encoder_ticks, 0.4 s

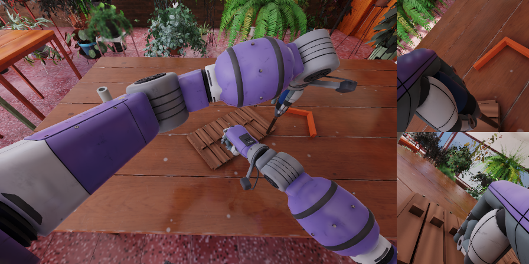R joints 59 34 -55 109 19 -28 24, 521 32 27, 39 38 -84, 59 59 54, 0, tips 21 44 81, 18 47 124, 6 44 74, -10 40 66. L joints 105 -1 -69 72 36 -84 55, 616 -118 146, 0 2 -100, -99 16 0, 27, tips 15 -26 124, 21 -68 125, 5 -67 124, -12 -64 122. Torso joints 359. Base. Head 17 50. Camera 180 23 474, 61 19 -77, 29 -96 0
2714,2429,1419,3285,2260,1729,2319,0,21,44,81,18,47,124,6,44,74,-10,40,66,3244,2036,1257,2863,2461,1096,2675,27,15,-26,124,21,-68,125,5,-67,124,-12,-64,122,359,0,0,2048,2242,2618

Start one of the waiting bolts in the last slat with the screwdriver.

2714,2429,1419,3284,2261,1729,2319,0,21,44,81,17,48,125,6,44,74,-10,41,66,3237,2036,1254,2862,2455,1102,2678,12,19,-59,111,20,-46,117,5,-58,120,-12,-64,122,359,0,0,2048,2242,2618
